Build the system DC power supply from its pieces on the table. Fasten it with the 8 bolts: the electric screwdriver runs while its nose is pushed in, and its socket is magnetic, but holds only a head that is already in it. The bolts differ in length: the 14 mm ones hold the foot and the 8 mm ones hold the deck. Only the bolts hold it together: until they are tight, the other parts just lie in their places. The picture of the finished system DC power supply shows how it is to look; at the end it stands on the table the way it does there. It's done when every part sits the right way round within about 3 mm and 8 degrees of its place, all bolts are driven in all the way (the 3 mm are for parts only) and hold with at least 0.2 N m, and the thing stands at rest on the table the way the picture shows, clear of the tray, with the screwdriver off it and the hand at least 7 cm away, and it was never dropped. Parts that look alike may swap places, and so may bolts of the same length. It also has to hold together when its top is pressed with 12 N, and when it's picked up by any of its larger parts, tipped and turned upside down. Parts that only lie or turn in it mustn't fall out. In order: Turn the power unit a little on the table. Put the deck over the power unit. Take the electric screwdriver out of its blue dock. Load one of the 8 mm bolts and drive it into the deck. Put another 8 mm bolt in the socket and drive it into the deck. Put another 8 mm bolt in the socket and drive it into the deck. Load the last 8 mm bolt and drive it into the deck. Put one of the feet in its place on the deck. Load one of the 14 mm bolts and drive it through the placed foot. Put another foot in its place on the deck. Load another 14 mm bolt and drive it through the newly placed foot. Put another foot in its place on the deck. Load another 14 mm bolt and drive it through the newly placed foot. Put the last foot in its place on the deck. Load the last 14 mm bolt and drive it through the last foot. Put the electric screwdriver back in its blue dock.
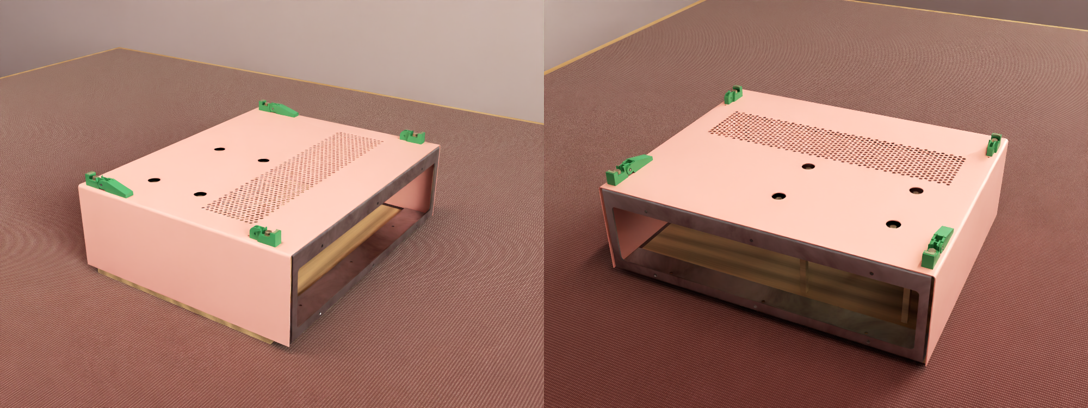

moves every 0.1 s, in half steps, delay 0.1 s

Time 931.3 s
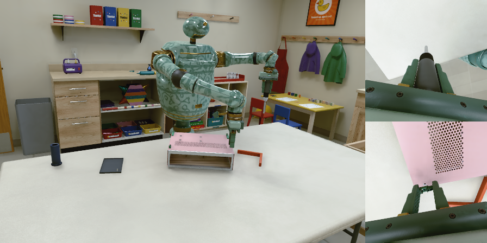C517 R560617543499600498504502600027e497547575 L636578678499600501400499508033e633529751

hold
hold
hold
hold
hold
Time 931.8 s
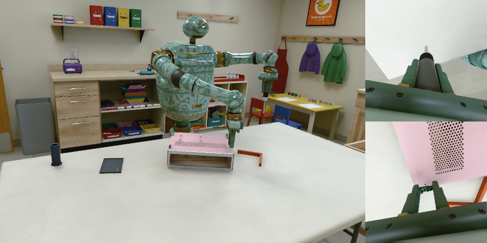C517 R559617543499600498504502600027e497547575 L636578678499600501400499508033e633529751

hold
hold
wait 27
R498500501
R501506502
R501512502
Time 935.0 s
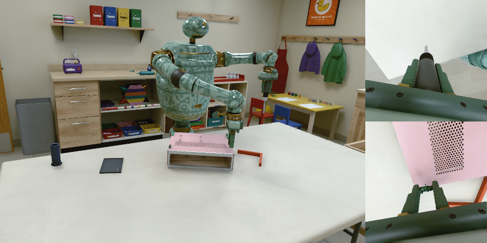C517 R559618543499600498504502600027e497547575 L636578678499600501400499508033e633529751

R502520503
R501522502502500499500
R501520502
R501514502500500500500
R500508500
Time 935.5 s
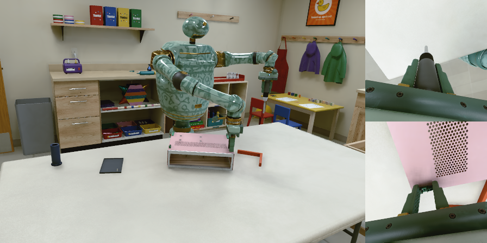C517 R560623543499600499504501600027e499550577 L636578678499600501400499508033e633529751

R500508500
hold
hold
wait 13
R502506499
hold
